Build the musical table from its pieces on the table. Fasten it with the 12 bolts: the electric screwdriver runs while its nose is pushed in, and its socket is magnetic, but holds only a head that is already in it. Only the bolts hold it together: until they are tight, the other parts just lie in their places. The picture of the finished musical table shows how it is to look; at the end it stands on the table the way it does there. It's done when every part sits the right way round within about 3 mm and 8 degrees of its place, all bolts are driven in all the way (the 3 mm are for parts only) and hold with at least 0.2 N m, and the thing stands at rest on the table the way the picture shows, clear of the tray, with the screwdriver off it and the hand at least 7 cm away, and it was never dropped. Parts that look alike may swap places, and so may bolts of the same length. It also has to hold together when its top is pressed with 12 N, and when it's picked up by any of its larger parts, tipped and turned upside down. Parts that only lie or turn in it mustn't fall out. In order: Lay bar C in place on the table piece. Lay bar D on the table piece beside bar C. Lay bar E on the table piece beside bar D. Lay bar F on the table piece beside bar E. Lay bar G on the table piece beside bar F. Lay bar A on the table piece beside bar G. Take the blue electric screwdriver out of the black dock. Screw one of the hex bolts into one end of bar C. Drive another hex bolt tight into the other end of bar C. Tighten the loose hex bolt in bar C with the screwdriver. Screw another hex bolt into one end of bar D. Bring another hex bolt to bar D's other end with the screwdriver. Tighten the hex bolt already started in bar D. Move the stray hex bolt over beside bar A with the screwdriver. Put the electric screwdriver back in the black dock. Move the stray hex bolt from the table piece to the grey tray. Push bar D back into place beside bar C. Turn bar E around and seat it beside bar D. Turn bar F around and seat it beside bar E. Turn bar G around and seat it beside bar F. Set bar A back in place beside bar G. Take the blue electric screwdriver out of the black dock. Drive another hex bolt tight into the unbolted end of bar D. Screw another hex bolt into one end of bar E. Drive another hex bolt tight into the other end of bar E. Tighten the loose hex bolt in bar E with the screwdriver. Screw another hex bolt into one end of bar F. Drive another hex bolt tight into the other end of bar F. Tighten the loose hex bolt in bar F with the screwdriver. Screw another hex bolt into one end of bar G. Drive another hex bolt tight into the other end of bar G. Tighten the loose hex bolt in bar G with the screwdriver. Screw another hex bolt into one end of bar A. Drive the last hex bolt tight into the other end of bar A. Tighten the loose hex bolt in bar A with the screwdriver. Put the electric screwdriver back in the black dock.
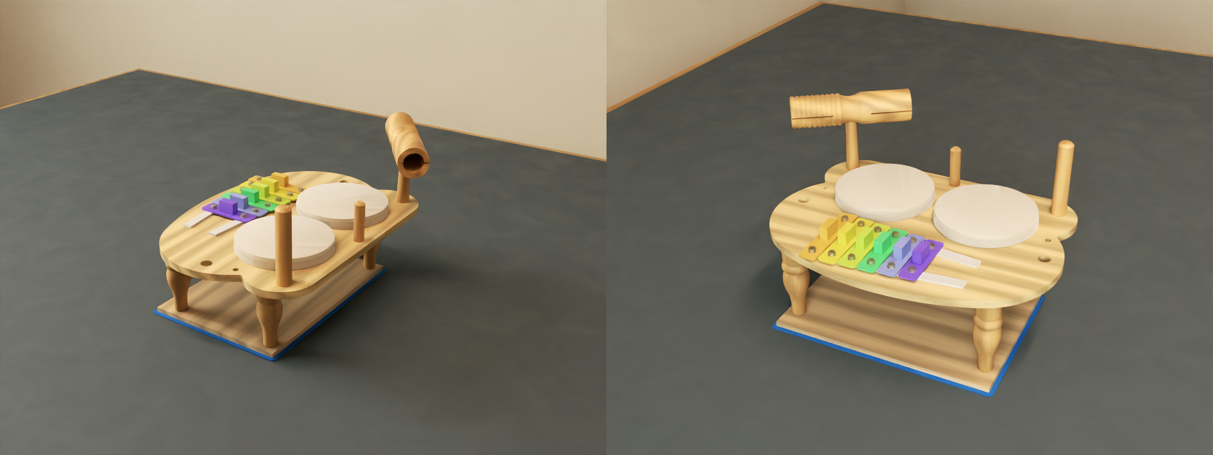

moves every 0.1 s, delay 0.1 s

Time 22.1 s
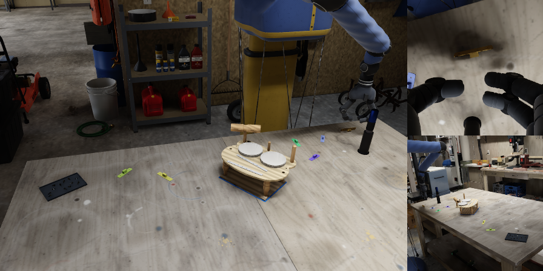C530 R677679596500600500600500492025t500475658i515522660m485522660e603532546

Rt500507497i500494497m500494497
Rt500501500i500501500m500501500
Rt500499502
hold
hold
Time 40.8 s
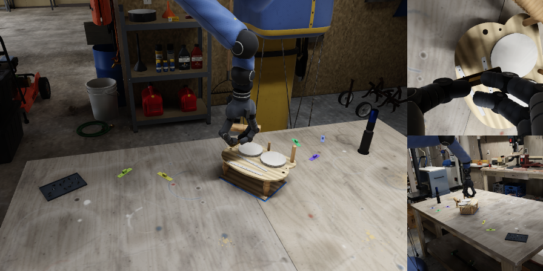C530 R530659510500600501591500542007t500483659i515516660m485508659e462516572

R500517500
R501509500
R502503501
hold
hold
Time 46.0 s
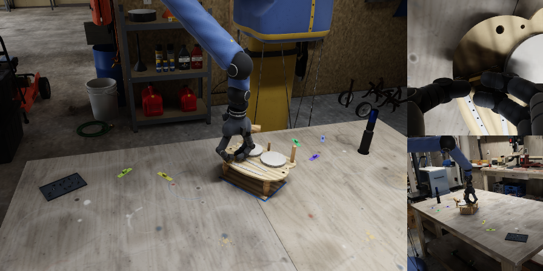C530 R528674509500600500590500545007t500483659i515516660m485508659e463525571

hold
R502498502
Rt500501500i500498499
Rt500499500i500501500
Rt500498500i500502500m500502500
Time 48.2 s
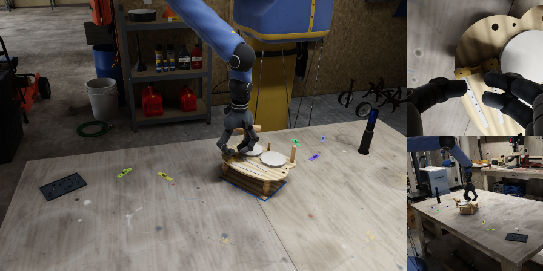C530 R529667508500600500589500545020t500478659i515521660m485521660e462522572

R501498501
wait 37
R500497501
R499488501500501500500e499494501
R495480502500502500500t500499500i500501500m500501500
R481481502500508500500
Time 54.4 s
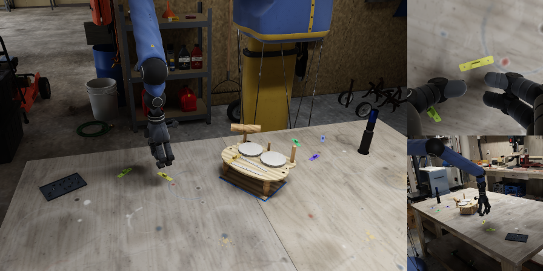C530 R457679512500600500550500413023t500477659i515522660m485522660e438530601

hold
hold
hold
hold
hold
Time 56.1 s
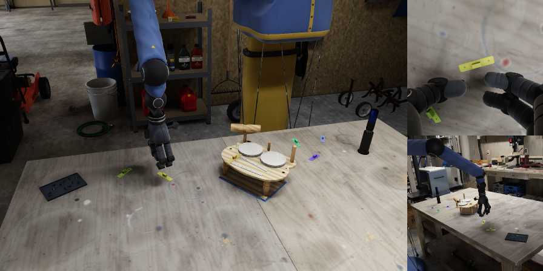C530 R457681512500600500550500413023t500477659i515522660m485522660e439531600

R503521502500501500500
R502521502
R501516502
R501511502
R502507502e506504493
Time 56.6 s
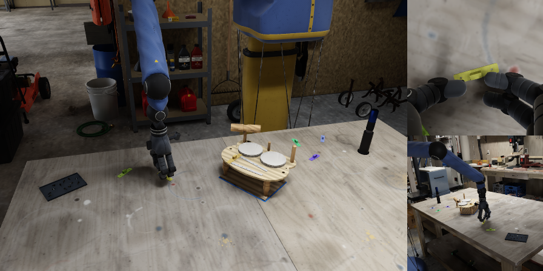C530 R458693512500600501549501413023t500477659i515522660m485522660e442536596

R502504501
R501501500
hold
hold
hold
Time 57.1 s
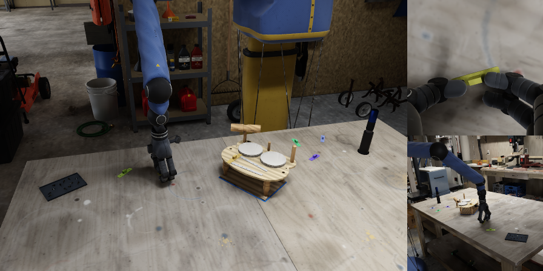C530 R458696512500600500549500413023t500477659i515522660m485522660e443537594

hold
hold
R501498501
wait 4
R501500501
Rt500506500i500495500m500495500
R501499501
Ri500495500m500495500
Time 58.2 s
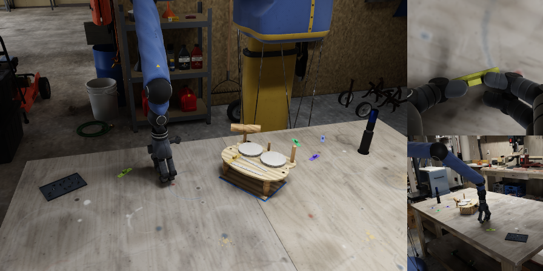C530 R459697512500600500549500413016t500481659i515519660m485519660e443537594

Rt500503500i500495500m500495500
Rt500498500i500495500m500495500
Ri500501500m500495500
Ri500501500m500495500
Rm500495500
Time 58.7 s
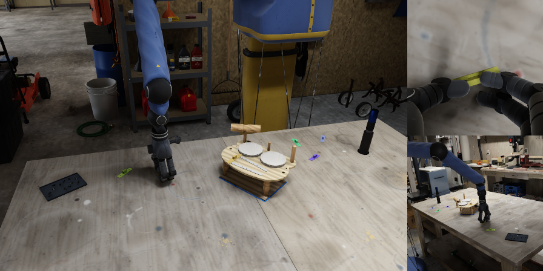C530 R459697512500600500549500413012t500480659i515516660m485513660e443537594

Rm500495500
Rt500503499i500498499m500499499
Rt500505498i500496498m500499498
Rm500500499
Ri500497499
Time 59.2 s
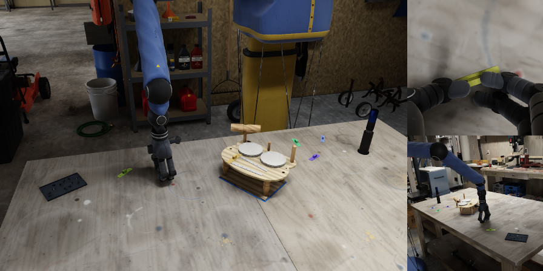C530 R459697512500600500549500413008t500482658i515516660m485508659e443537594

hold
Ri500496499
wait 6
Rt500503499
R501491502
R501480502
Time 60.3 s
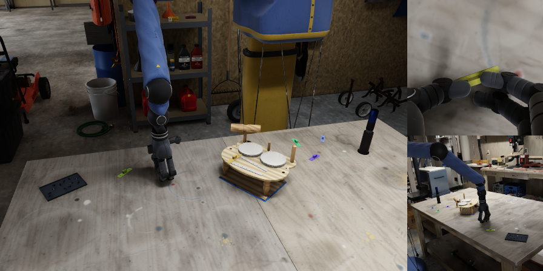C530 R459696512500600500549500413007t500482659i515516661m485508659e443537595

R501468502500496500500i500496498
R503461501500490500500
R509457500500485500500m500499500e495484506
R517456498500481500500
R527462497501479500500
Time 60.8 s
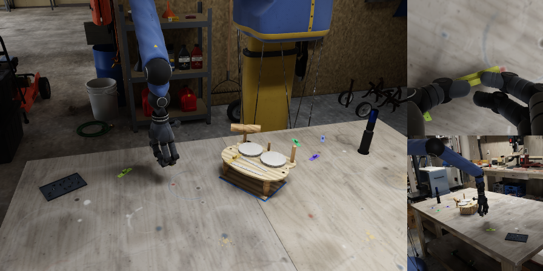C530 R461677512500600499563499423007t500482659i515516661m485508659e438530600

R536470498501476500500
R544478498501474500500e510492485
R548487499501474500500
R550491499501473500500
R547493500501474500500e516496478
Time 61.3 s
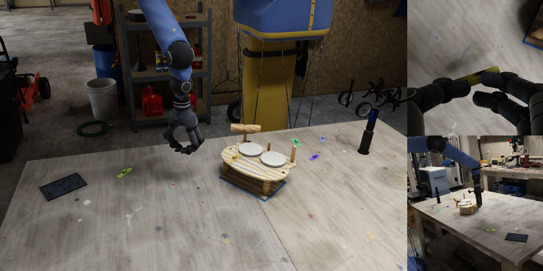C530 R482666511500600500592500460007t500482659i515516661m485507659e440524597

R546494499500474499500
R545495497500474499500
R546495497500474500500
R546495497500475500500e524495473
R548494497500477500500
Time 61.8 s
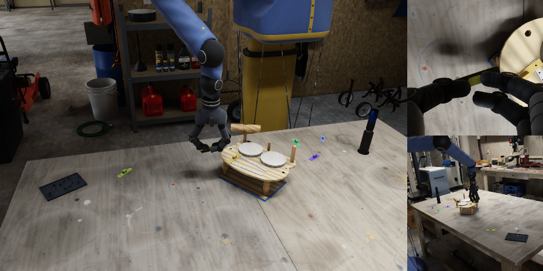C530 R510663509500600500599500514007t500483659i515516661m485507659e452521582

R550494497500479499500
R544499499500483499500
R537502498500487500500e523501479
R524509499500492500500
R513512500500496500500
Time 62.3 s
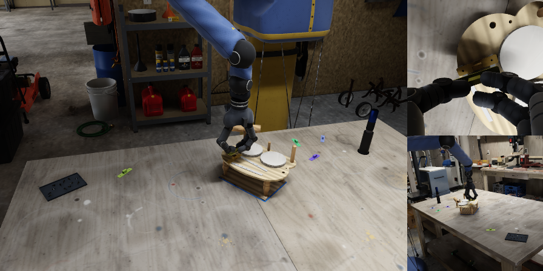C530 R531664507500600500591500541007t500483659i515516661m485507659e462520572

R505508500
R501503501
hold
hold
hold
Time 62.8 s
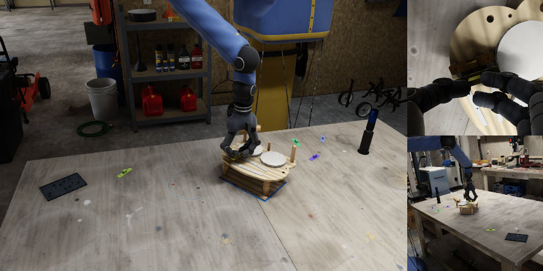C530 R532668507500600500590500543007t500483659i515516661m485507659e465522569

hold
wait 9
R501500501
R501503501
R501504500
R501504499
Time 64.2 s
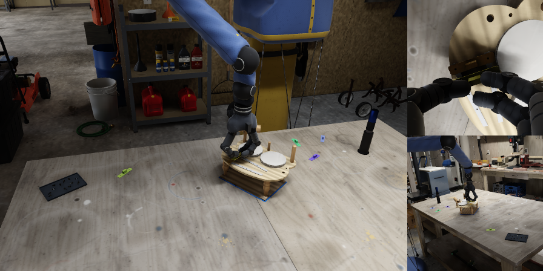C530 R532669507500600500590500543007t500483659i515516661m485507659e466523569

R501503500
R501503501500501500500
R501503501
R501503501
R500502501i500495498
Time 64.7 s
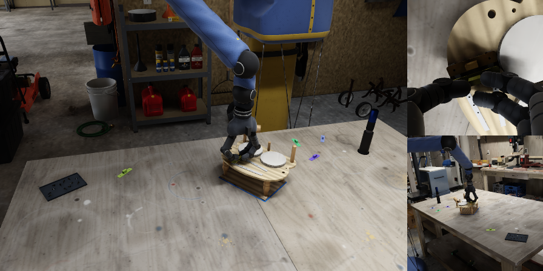C530 R532672506500600500591499542007t500483659i515516661m485507659e467525568

R500501501
hold
R501499501
R501499501
hold
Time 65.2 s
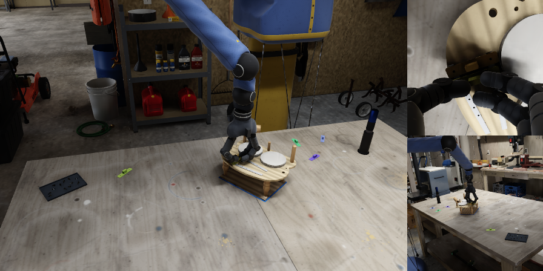C530 R532673506500600500591499542007t500482659i515516661m485507659e467525568

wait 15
R501499502
R501499502500499500500
hold
R500497502499499500500
hold
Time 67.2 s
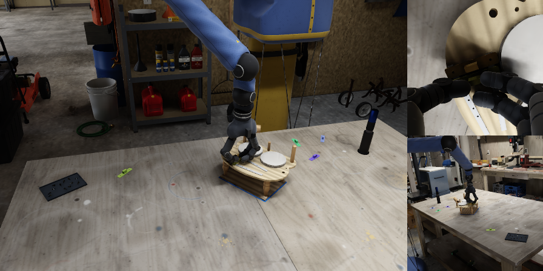C530 R532673506500600500590499543007t500482659i515516661m485507659e467526568

R501497502500499500500t500502499i500497498
Rt500501500i500499500
R501498501t500499500i500501500m500501500
Rt500497500i500503500m500503500
Rt500496500i500504500m500504500
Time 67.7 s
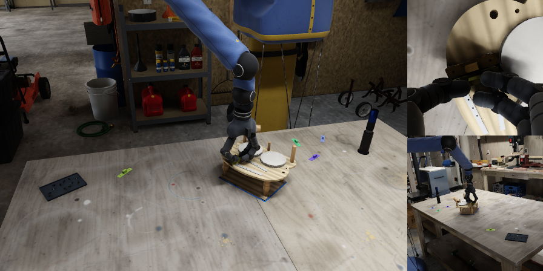C530 R532673506501600500590500544009t500481659i515517661m485508659e467525568

Rt500494500i500506500m500511501
Rt500497500i500503500m500510501
Rm500508501
Ri500499499m500504500
Rm500502500
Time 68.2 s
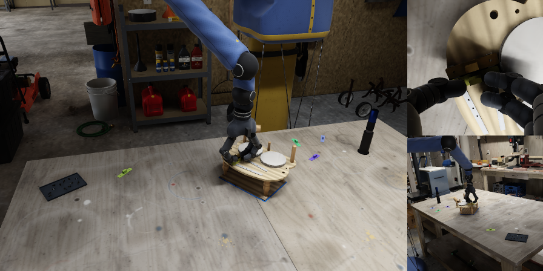C530 R532673506501600500590499544021t500477659i515521661m485519660e467525569

Rt500501499
R501497501t500501500
R501494502t500501500
R501490501e501495499
R501488500
R503485496
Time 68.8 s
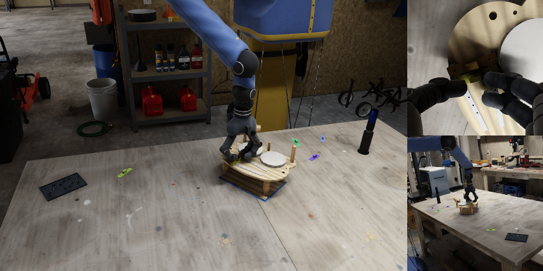C530 R532670506501600500590499544020t500478659i515521660m485520660e466524569

R504485494
R503490496
hold
hold
hold
R501498501
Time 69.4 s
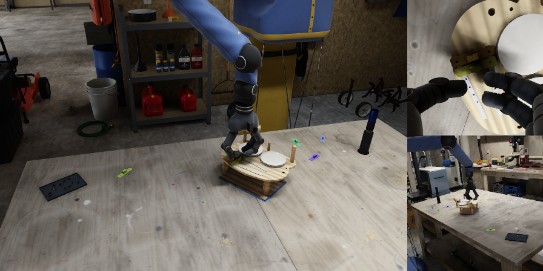C530 R533666504501600500590499544020t500478659i515521660m485520660e467522568

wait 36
R500497501
R498490502
R496482502t500499500i500501500m500501500
R484480504
R468484506500499500500e481493517
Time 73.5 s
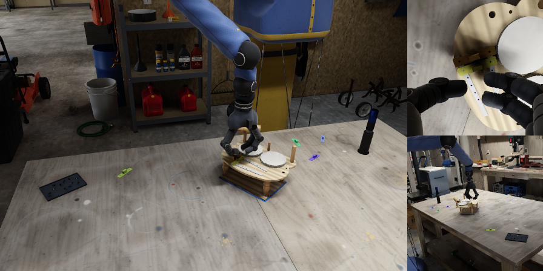C530 R532663504501600500590499544021t500478659i515521660m485521660e465520570

R456493508500498500500
R450501509
R449507508500498500500
R450506505500498500500e477514524
R451507505500498501500
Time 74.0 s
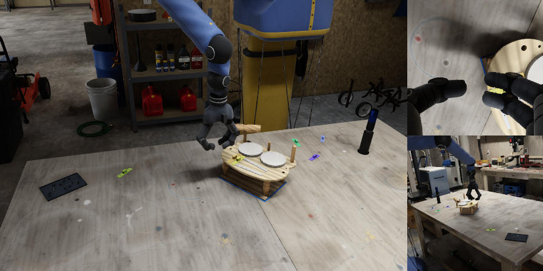C530 R506661508501600500588499547022t500477659i515522660m485521660e449520586

R449508506500497501500
R450505507
R452503508499498500500
R451503506499497500500
R449506504500497501500
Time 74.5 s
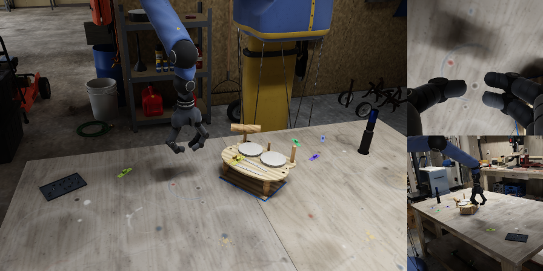C530 R481665510501600500586499551022t500477659i515522660m485521660e441523596

R450508504500497501500
R448509506
R448508507499498501500
R450507507499498501500
R451507506499498501500
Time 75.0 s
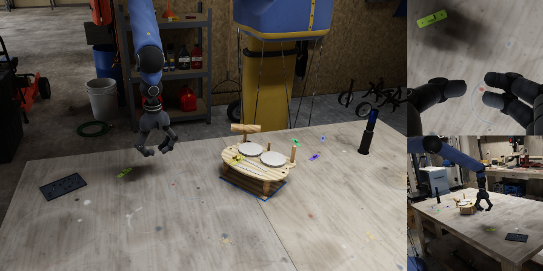C530 R452670513501600500583499555022t500477659i515522660m485521660e435525605

R451507505500498500500
R456507504500498500500
R464507504499499501500
R476510505
R487512505
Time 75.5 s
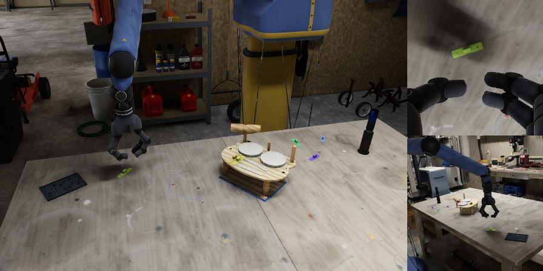C530 R427675515501600500581499558022t500477659i515522660m485521660e433528608

R496507503
R499501502
hold
hold
R501498501
hold
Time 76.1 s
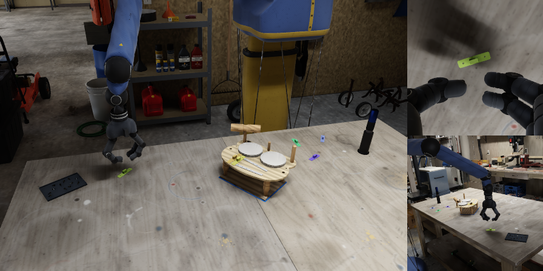C530 R423679516500600500581500558022t500477659i515522660m485521660e434529607

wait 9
R501499502
R500504503
R498510505500499500500
R497516505
R496520506500499500500
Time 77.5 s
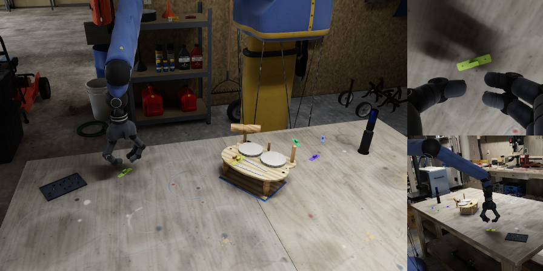C530 R422684517501600500581500559022t500477659i515522660m485521660e435531606

R497522505
R497521506
R499516505
R500510503
R501505502
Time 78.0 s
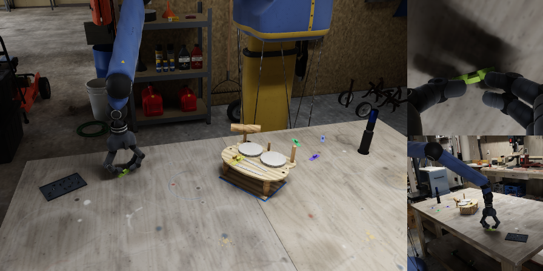C530 R421695519501600500581499559022t500477659i515522660m485521660e437536603

R501503501
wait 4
R501498501
hold
hold
hold
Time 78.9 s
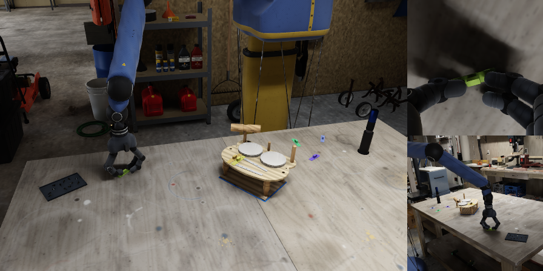C530 R421697519501600500581500559022t500477659i515522660m485521660e438537602

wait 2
R500498501
R499498500t500501500i500499500m500499500
R499498499t500506500i500495500m500495500
R500498500
Ri500495500m500495500
Rt500503500i500495500m500495500
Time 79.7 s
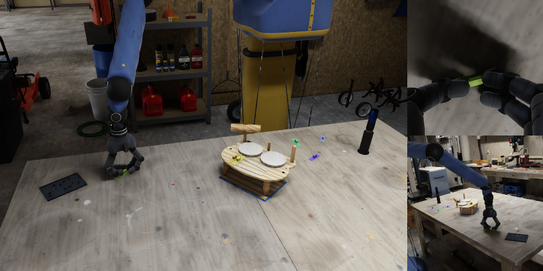C530 R420697518501600500581500559013t500482659i515518660m485517660e438537602

Rt500498500i500499500m500495500
Rm500495500
Ri500501499m500495500
Rm500495500
Rt500502499i500499499m500500499
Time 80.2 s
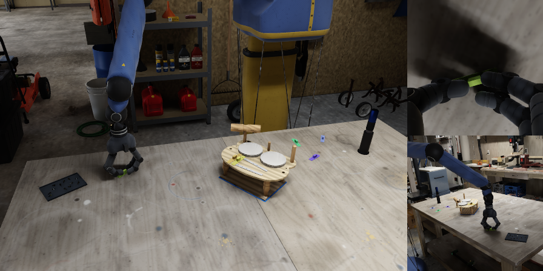C530 R420697518500600500581500559011t500480659i515517660m485510660e438537602

Rt500504498i500497499m500500499
Ri500496499m500500499
hold
hold
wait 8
R501496501
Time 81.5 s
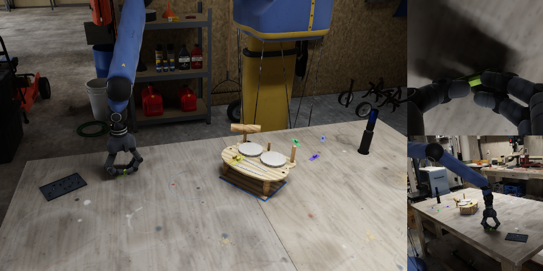C530 R420697518501600500581500559008t500482658i515516660m485509659e438537602

R501487501
R500476501
R501466501
R506460499e495485505
R512459499500501500500
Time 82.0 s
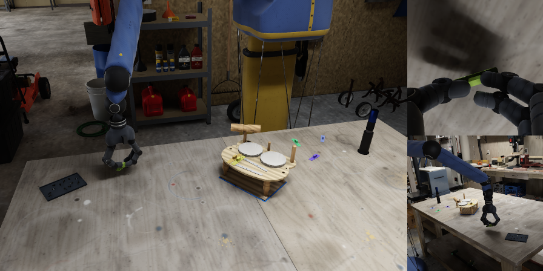C530 R421686518500600499581500559008t500482658i515516660m485509659e435533606

R520461498501502500500
R529467498501502500500
R538475496501502500500i500496499
R544482495501502500500
R547488495501502500500m500499500
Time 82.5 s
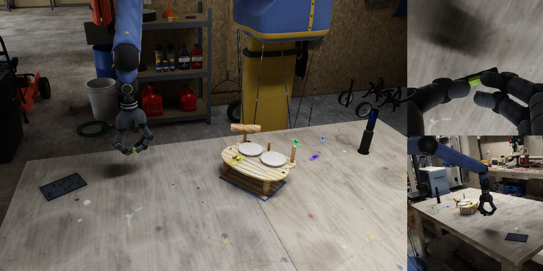C530 R435669516500600499582501557008t500482658i515516660m485509659e431526612

R547494495t500503499e510499482
R547497494500502499500i500496498
R547496494500503499500
R547496496
R549495495500502500500
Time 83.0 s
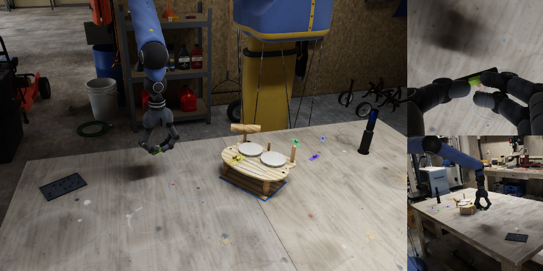C530 R461666512500600500585500553007t500482659i515516660m485508659e435526605

R548495495500503500500e515500477
R549496496
R548497498500502499500
R548497499500503499500
R547496498e518501477
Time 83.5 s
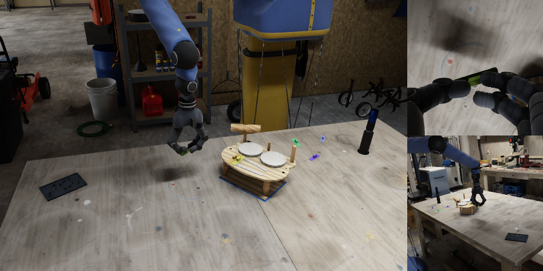C530 R487665509500600500587500549007t500482659i515516660m485508659e441526595

R550495496500502500500
R549495496500502500500
R549496497500502500500
R548495496500502499500t500503499e523502475
R548496496
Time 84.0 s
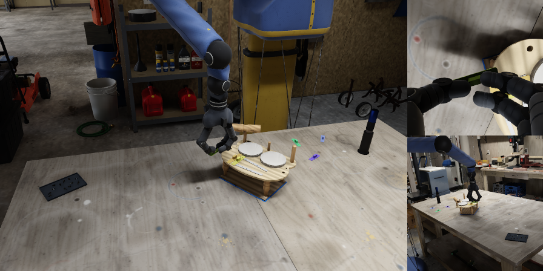C530 R516664507500600500589500545007t500482659i515516660m485508659e454527580

R546497494500501500500
R540500494
R533504495500501500500
R519509498
R507511500
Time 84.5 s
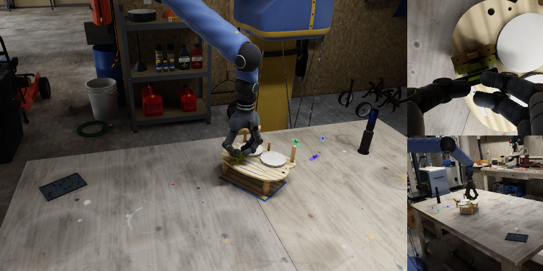C530 R535665503500600500590500544007t500483659i515516660m485508659e464529571

R501507501
hold
R501498501
hold
hold
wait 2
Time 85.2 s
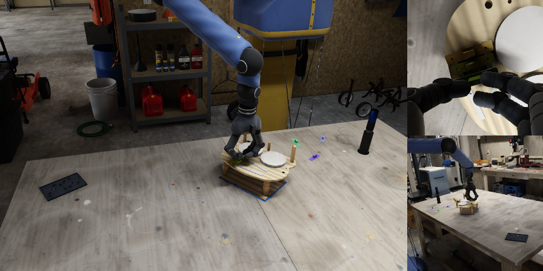C530 R535668503500600500590500544007t500483659i515516660m485508659e466531570

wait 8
R501500501
R502502501
R502503501
R502502501
R502503502
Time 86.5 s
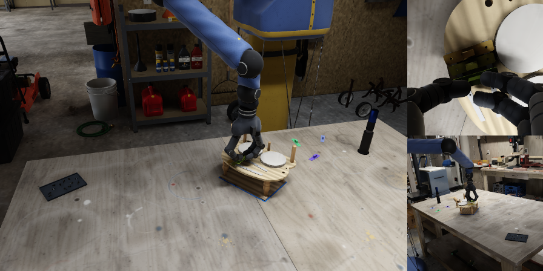C530 R536670503500600500590500544007t500483659i515516660m485508659e467531569

R502503502
R501504502
R501503502500499500500
hold
R501499501
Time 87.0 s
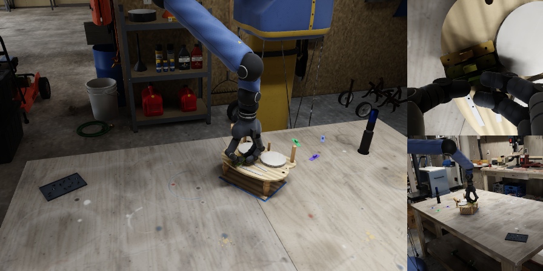C530 R536672503500600500589500545007t500483659i515516660m485508659e467533569

R501499501
hold
R501499502
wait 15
R501499501
R500500501
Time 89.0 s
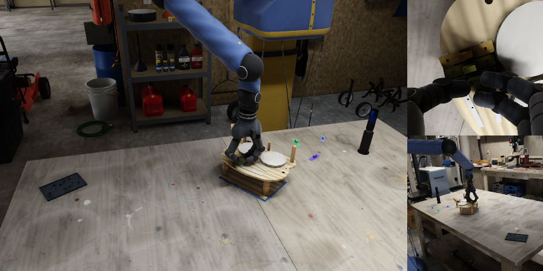C530 R536673503500600500589500545007t500483659i515516660m485508659e467533569

hold
R499499501500499500500
hold
R500498501500499500500
Rt500501500i500498499
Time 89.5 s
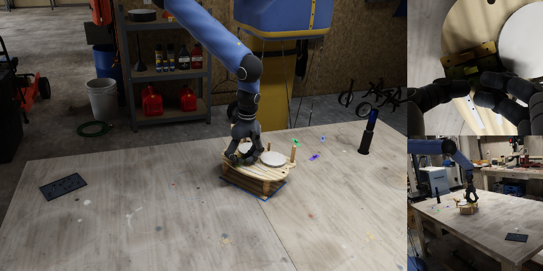C530 R536674503500600500589500546007t500483659i515516660m485508659e467533569

Rt500500499i500499500
Rt500498500i500502500m500502500
Rt500497500i500503500m500503500
Rt500496500i500505500m500506500
Rt500496500m500511501
